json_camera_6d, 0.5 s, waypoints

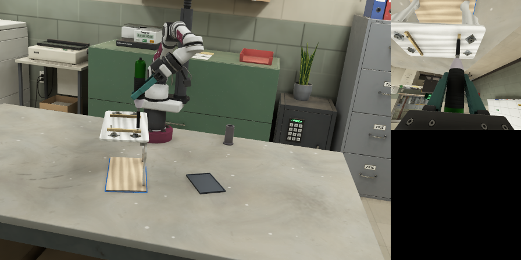R -193 -116 1379, -77 62 16, 7 32 -94, 36. Camera 669, 9 -94 -32
{"arm": {"position": [-0.193, -0.116, 1.379], "rotation": [0.635, 0.716, 0.292, 0.068, 0.325, -0.943], "gripper": 0.036}}

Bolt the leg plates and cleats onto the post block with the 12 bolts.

{"arm": {"position": [-0.194, -0.110, 1.381], "rotation": [0.635, 0.715, 0.291, 0.067, 0.324, -0.944], "gripper": 0.026}}
